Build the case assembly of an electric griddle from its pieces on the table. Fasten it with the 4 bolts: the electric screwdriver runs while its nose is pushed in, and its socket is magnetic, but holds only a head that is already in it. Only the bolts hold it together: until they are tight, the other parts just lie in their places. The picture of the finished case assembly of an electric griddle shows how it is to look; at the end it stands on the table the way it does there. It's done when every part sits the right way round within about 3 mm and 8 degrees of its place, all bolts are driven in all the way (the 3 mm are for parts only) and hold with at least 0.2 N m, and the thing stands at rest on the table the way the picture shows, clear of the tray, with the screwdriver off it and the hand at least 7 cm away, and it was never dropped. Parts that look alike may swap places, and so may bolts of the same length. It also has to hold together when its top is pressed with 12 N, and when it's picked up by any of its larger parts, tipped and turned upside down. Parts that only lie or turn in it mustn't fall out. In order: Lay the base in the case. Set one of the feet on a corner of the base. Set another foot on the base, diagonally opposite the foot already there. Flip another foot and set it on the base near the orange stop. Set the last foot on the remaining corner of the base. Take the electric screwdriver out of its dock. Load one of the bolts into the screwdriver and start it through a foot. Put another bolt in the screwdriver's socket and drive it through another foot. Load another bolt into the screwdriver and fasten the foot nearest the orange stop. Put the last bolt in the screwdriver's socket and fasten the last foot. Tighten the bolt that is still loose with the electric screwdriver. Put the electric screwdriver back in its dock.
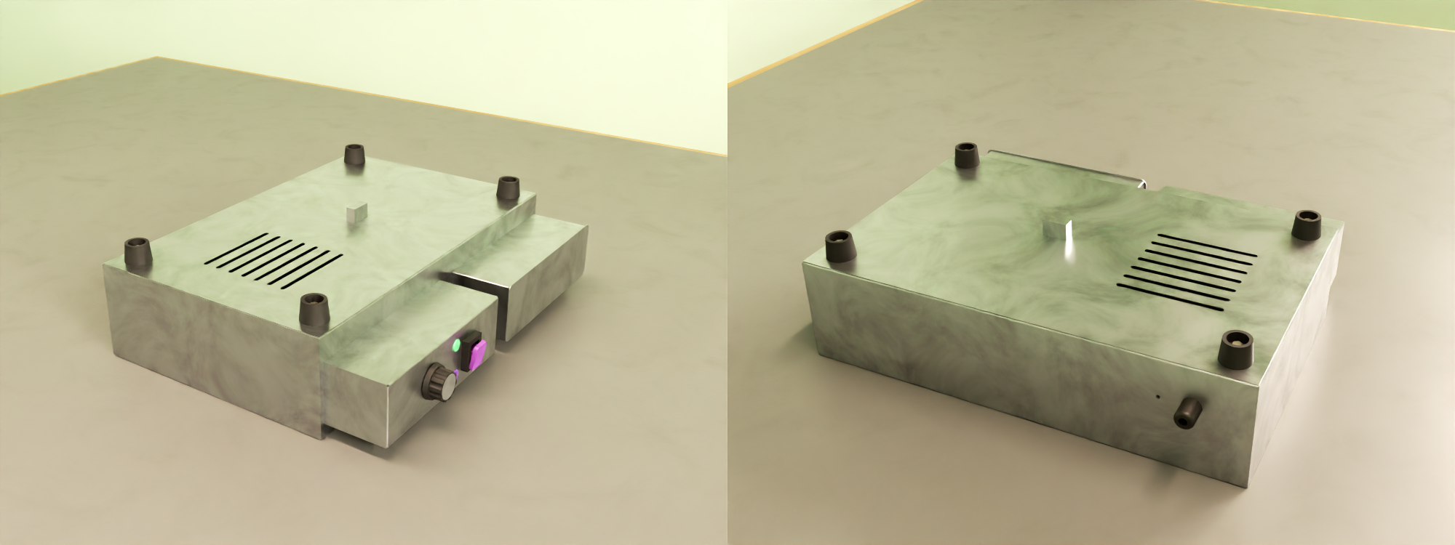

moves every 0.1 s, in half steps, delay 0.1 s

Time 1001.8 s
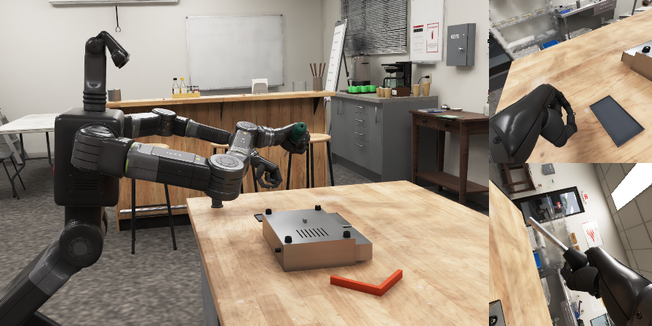C510 R550572669581558494549438562000t537566601i519534573m505532573r491528570l480527569e484571580 L523613731505592461401499485000t518460606i519448608m507456563r490457556l478458551e421548761

R483584543524498497500 L501494506502492502500
R482590541524498497500e468564531
R483588536522498497500
R485586534520496498500 L498498498500500500500
R487578534520496496500e468544533
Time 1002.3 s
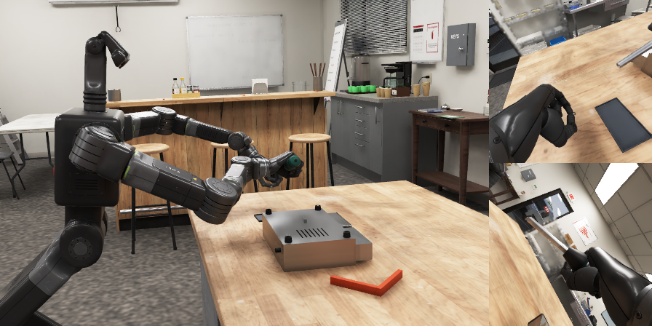C510 R547593679582556506546427550000t537566601i519534573m505532573r491528570l480527569e476587588 L523612732506592462402499482000t518460606i519448608m507456563r490457556l478458551e422547761

R485568536516498497500
R484556538514498499500t497507496
R486540538510498500500e487506544
R489526535e497488542
R492510530502500500500e502482538
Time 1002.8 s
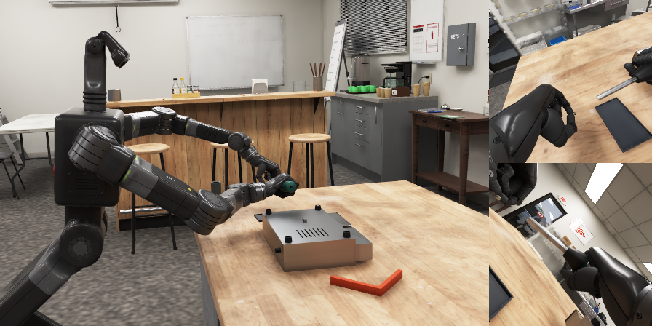C510 R543610690584553515543420541000t537565602i519534573m505532573r491528570l480527569e471592598 L523613732506592462402499482000t518460606i519448608m507456563r490457556l478458551e422547761

R491502524 Lt503480485
R494500518e501484524
R494496511
hold
hold
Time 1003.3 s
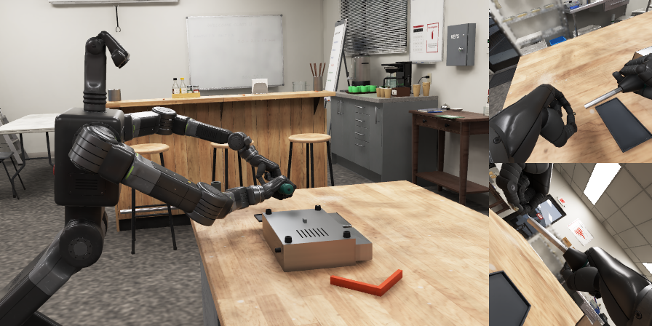C510 R542611695584552515543419541000t537565602i519534573m505532573r491528570l480527569e471589603 L523612732506592462402499482000t518460606i519448608m507456563r490457556l478458551e422547761

hold
hold
hold
Rt497507496
hold
hold
Rl498514479
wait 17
Li504516489
hold
hold
hold
hold
Rt497506497l497513479
hold
hold
hold
Rl498514479
hold
Rt496507496
hold
hold
Rm501512483
hold
hold
hold
hold
Rt497507495m500512482
hold
hold
hold
hold
hold
Rm499512483
hold
Rt497506497
hold
hold
Rl498514479 Lt503480484
hold
hold
hold
Ri503510480m500512483
hold
hold
hold
Rt498506496
hold
hold
hold
hold
hold
hold
hold
Rm501512483
hold
Rt497506497l498514480
hold
hold
Rm500512483
hold
hold
hold
hold
Ri502511480m499512483l498513479
R498496498
R497498503
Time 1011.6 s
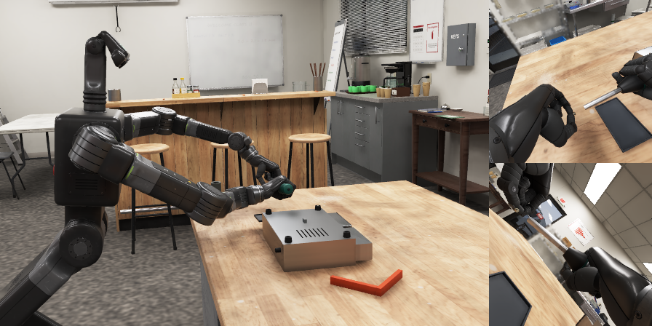C510 R542611695584552515543420541000t537565602i519534573m505532573r491528570l479528569e471589603 L523613732506592462402499482000t518460606i519448608m507456563r490457556l478458551e422547761

R495500507t496507496
R496500509
R496500509r499515481
R496498509
R497498505
